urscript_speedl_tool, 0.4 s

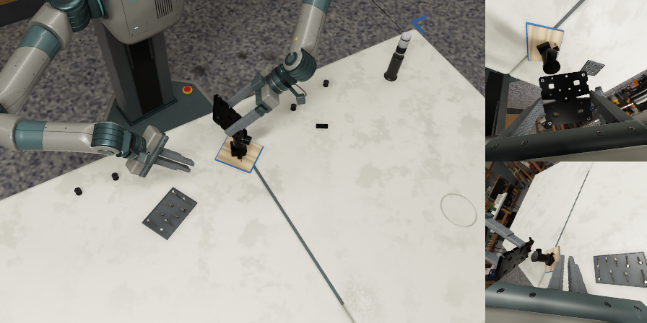R -140 1204 735, 69 71 14, -53 62 -58, 10. L -19 1165 875, -71 68 -16, 0 -23 -97, 116. Base. Camera 2128, 1 85 53, 100 -1 0

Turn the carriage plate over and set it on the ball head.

speedl(in_tool([0.039, 0.225, 0.025, -0.91, -0.51, -0.62]), a=5) # right
rq_move(235) # right
speedl(in_tool([0.052, -0.029, 0.015, 0.49, 0.94, 0.40]), a=5) # left
rq_move(52) # left
set_base([0.000, 0.000, 0.000])
